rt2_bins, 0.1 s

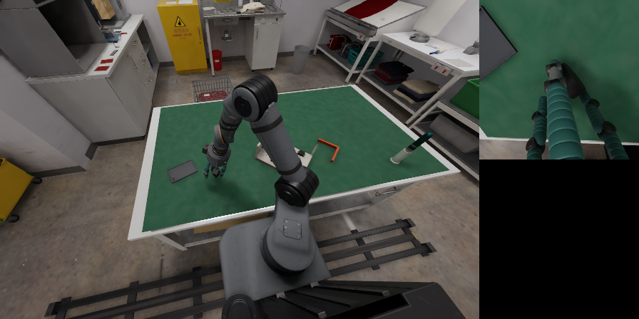R 475 191 60, 7 27 -96, 47 -86 -20, 64. Base. Camera 13 153 770, 58 -13 -80, -22 -98 0

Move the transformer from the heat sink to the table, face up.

0 128 127 128 144 131 112 143 128 128 128
